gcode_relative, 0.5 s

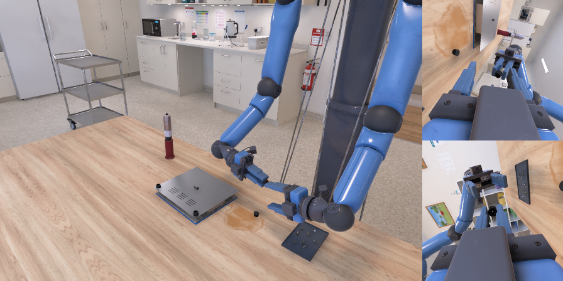R 385 -8 145, 0 99 -13, -4 -13 -99, 18. L 420 61 136, 0 -96 -27, 0 -27 96, 64. Base. Camera 1033 516 694, -56 -70 -44, -78 63 0

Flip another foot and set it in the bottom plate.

T1 G91 G1 X9.8 Y-2.3 Z5.2 A6.3 B-1.5 C0.0 S0.0
T2 G91 G1 X-21.5 Y-24.9 Z13.0 A-13.8 B0.0 C0.5 S63.9
